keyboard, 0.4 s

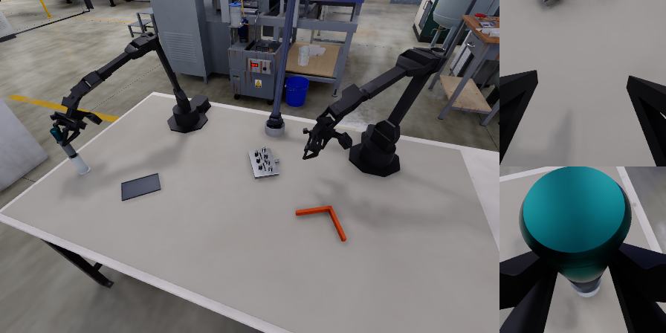R -737 574 722, -36 71 -60, -86 0 51, 31. L 211 625 698, -30 95 10, 34 1 94, 66. Camera 738, -1 71 71, 100 2 0

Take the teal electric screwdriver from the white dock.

R> r19 s1 x5
